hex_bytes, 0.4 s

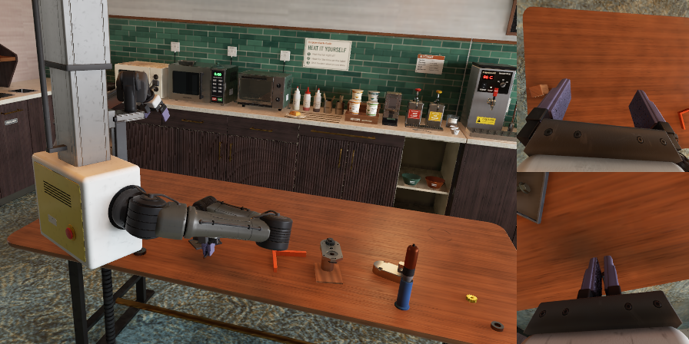R -135 810 1427, 7 100 6, 95 -5 -32, 8. L -420 417 1880, 25 82 52, 90 0 -43, 94. Base. Camera 867, 2 33 94, 100 -6 0

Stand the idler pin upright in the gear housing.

A24BFA75355AA00A31EF6800800800800800800000800800800
